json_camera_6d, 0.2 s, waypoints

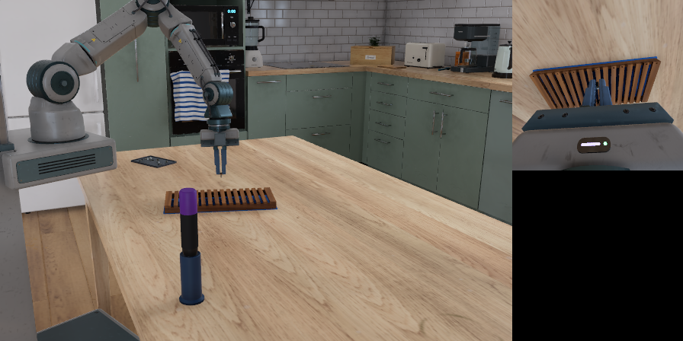R -104 -1 1609, 3 99 15, 99 -5 9, 6. Base. Camera 513, 0 -96 -27
{"arm": {"position": [-0.104, -0.001, 1.609], "rotation": [-0.100, -0.149, 0.984, 0.995, -0.045, 0.094], "gripper": 0.006}, "base": [0.000, 0.000, 0.000]}

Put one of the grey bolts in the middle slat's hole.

{"arm": {"position": [-0.103, 0.008, 1.613], "rotation": [-0.105, -0.156, 0.982, 0.994, -0.041, 0.100], "gripper": 0.000}, "base": [0.000, 0.000, 0.000]}
